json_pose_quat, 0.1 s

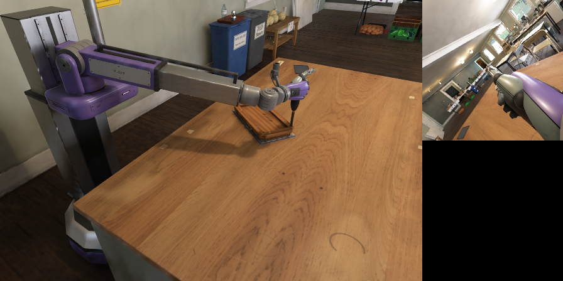R 807 481 234, -34 94 -6, 94 34 4, 0, tips 66 95 79, 22 33 68, 5 33 72, -11 31 73, -28 43 76. Base. Camera 1123 -619 698, -47 67 -58, 83 56 -2
{"arm": {"position": [0.807, 0.481, 0.234], "rotation": [0.553, -0.409, -0.603, -0.404], "gripper": 0.000, "thumb": [0.066, 0.095, 0.079], "index": [0.022, 0.033, 0.068], "middle": [0.005, 0.033, 0.072], "ring": [-0.011, 0.031, 0.073], "little": [-0.028, 0.043, 0.076]}, "base": [0.000, 0.000, 0.000]}

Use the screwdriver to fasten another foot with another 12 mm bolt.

{"arm": {"position": [0.807, 0.481, 0.232], "rotation": [0.557, -0.407, -0.600, -0.406], "thumb": [0.065, 0.095, 0.079], "index": [0.022, 0.033, 0.063], "middle": [0.005, 0.033, 0.066], "ring": [-0.011, 0.031, 0.068], "little": [-0.028, 0.042, 0.074]}}
